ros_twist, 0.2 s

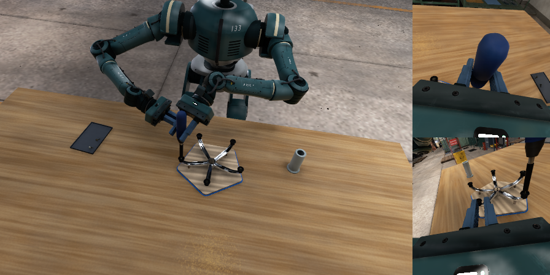R 477 -88 108, 28 94 -21, 96 -29 0, 13. L 618 -66 196, 78 -41 -47, -47 -89 0, 31. Base. Camera 1185 67 808, -68 -5 -73, -15 99 6

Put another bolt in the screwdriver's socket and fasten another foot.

right_twist: {linear: {x: 0.000, y: 0.000, z: 0.000}, angular: {x: 0.00, y: 0.00, z: 0.00}}
right_gripper: {position: 0.013}
left_twist: {linear: {x: 0.001, y: 0.000, z: -0.006}, angular: {x: 0.00, y: 0.00, z: 0.00}}
left_gripper: {position: 0.000}
cmd_vel: {linear: {x: 0.000, y: 0.000}, angular: {z: 0.00}}
